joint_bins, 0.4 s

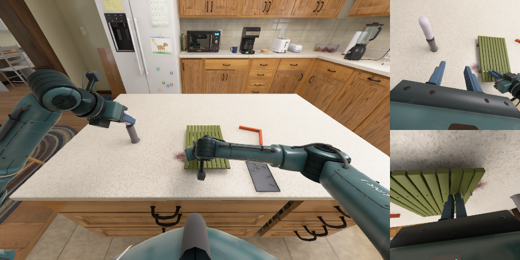R joints 67 22 -88 102 34 -74 70, 510 -2 56, 57 15 -80, -27 96 -1, 6. L joints 50 50 -26 125 55 -98 -144, 491 246 262, 64 -11 -76, -17 -98 0, 45. Torso joints 342. Base. Head 0 39. Camera 115 0 521, 78 0 -63, 0 -100 0

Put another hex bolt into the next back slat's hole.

124 128 132 128 126 126 125 8 128 128 128 128 128 128 128 104 128 128 128 128 128 128
